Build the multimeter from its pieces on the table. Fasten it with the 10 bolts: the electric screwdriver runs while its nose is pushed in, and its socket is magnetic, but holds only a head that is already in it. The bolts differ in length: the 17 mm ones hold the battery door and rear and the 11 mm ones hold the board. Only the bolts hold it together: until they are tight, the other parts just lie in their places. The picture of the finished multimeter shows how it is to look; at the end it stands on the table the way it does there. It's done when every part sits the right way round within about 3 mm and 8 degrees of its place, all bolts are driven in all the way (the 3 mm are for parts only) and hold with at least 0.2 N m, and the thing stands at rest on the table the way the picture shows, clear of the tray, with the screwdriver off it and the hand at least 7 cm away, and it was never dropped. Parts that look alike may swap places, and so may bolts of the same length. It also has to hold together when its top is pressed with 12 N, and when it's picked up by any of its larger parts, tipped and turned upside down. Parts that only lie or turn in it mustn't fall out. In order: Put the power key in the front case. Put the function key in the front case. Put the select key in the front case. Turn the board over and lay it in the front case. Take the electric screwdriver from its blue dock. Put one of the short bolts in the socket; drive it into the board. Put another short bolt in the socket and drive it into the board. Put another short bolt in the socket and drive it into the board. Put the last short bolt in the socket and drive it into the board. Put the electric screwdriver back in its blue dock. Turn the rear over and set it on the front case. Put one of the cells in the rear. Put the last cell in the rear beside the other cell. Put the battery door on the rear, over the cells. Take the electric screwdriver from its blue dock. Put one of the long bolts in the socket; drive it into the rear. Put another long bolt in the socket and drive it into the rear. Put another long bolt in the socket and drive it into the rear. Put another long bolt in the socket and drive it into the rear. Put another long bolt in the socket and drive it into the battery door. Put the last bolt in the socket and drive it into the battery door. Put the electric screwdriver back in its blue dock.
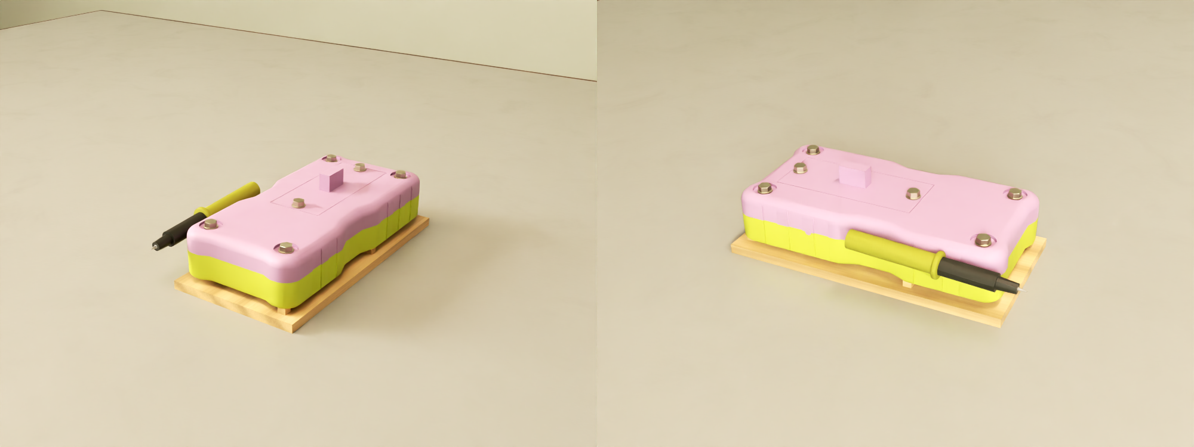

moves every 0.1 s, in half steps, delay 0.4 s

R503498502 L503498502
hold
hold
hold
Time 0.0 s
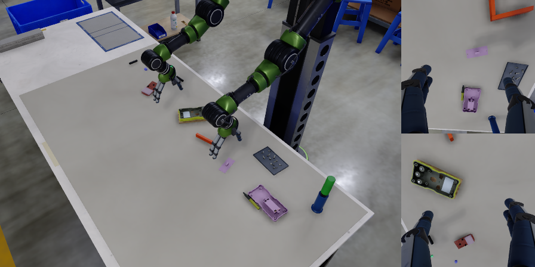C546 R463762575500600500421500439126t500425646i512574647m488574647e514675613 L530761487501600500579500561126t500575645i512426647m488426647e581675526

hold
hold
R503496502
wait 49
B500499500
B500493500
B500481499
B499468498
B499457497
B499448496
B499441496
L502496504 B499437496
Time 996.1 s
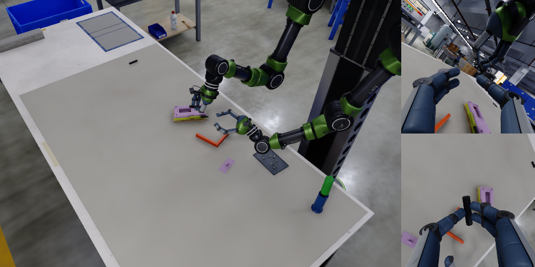C546 R496747537454583530483458589007t500487645i512511646m488512646e584734574 L524761526403479506518444581030t500524646i512477647m488477647e645733503

R462498523531466509500
R464498520532466507500
R465498518531466506500
R465498516531466506500
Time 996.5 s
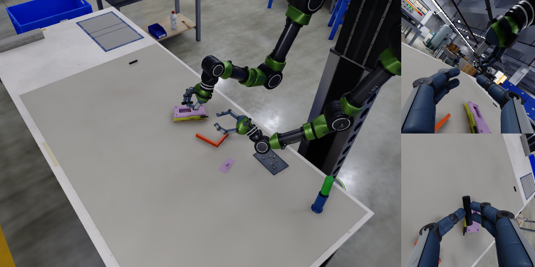C546 R486746543440572534469439573007t500487645i512511646m488512646e582733573 L524761526403479506518444581030t500524646i512477647m488477647e645733503

R468500515530466503500
R472502513530466501500
R475502513530466498500
R475504513530466498500
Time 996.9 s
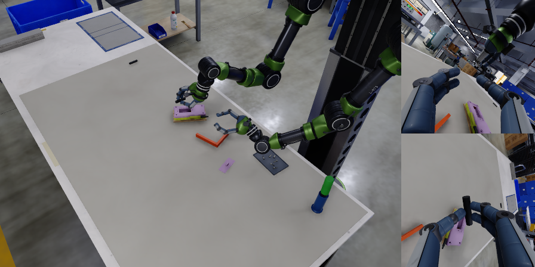C546 R479746546431564534460427555007t500487645i512511646m488512646e581732573 L524761526403479506518444581030t500524646i512477647m488477647e645733503

R476504514530466498500
R477508513531466496500
R480508512531466496500
R480512512531466493500
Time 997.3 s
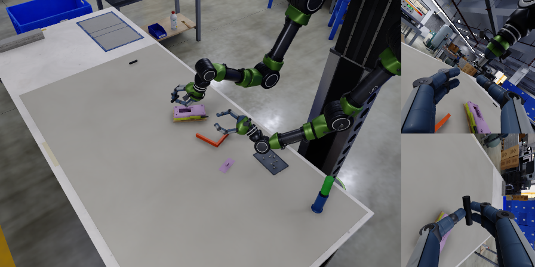C546 R474747548424558530451419532007t500487645i512511646m488512646e579732573 L524761526403479506518444581030t500524646i512477647m488477647e645733503

R483514512529466492500
R486514512529466489500
R489516511529466489500
R490518513528468487500
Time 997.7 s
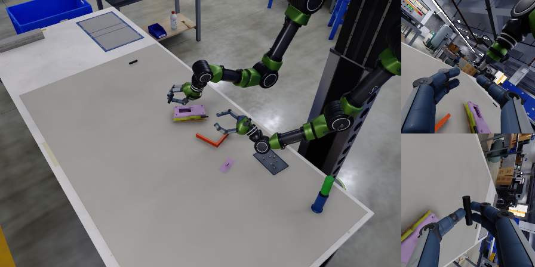C546 R469748551420555524445417506007t500487645i512511646m488512646e578731573 L523761526403479506518444581030t500524646i512477647m488477647e645733503

R492522514528468487500
R492522514528468487500
R495524513530466485500
R499524514528468484500
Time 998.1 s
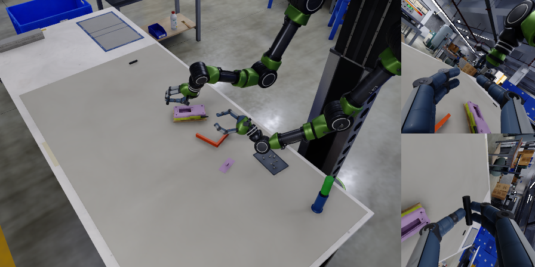C546 R466752552419556517441422479007t500487645i512511646m488512646e576731573 L523761526403479506518444581030t500524646i512477647m488477647e645733503

R503526515528468481500
R508526516526470480500
R508528516527470478500
R508528516527470478500
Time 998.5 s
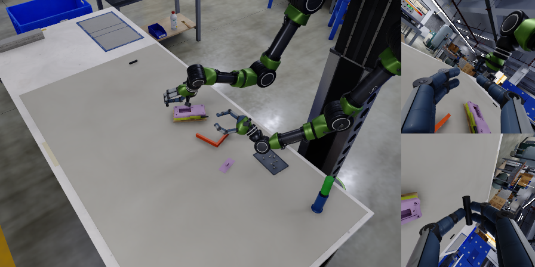C546 R464757555422562510442435452007t500487645i512511646m488512646e575730573 L523761526403479506518444581030t500524646i512477647m488477647e645733503

R508530519526470477500
R510528520526470477500m500494498
R511530524524470476500
R513528525525472474500
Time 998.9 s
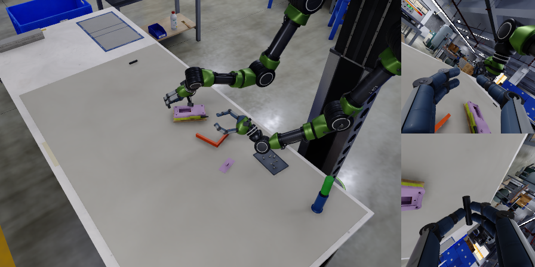C546 R465762558428569507444449434007t500487645i512511646m488512646e574730573 L524761526403479506518444581030t500524646i512477647m488477647e646733503

R516528528524472473500
R519528528525474471500
R521528529525474471500
R522528527525474471500
